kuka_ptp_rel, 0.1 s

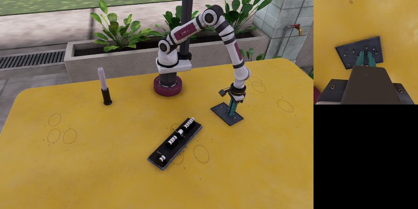R joints -42 43 104 -10 39 -60, 298 269 27, -1 0 -100, 100 2 -1, 11. Camera 1053 -237 860, -73 11 -68, 18 98 -2

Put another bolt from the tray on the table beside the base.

PTP_REL {A1 -0.06, A2 0.40, A3 -0.12, A4 0.10, A5 -0.34, A6 0.14}
